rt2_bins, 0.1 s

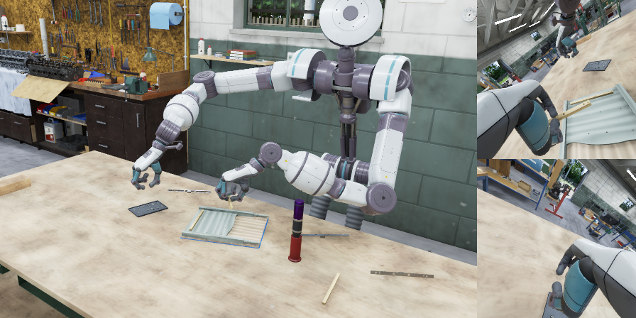R 704 -556 904, 0 0 -100, 94 -34 0, 7, tips 24 39 133, 27 78 135, 9 54 93. L 604 -207 906, 16 -8 -98, -70 69 -17, 0, tips 25 -47 133, 27 -71 135, 9 -55 80. Base. Camera 1833 665 1608, -78 -53 -33, -57 82 3

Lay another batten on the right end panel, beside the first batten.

0 128 128 128 128 128 128 241 128 128 128 128 128 128 128 128 128 126 116 115 130 130 117 255 128 128 128 128 128 128 128 128 128 128 128 128
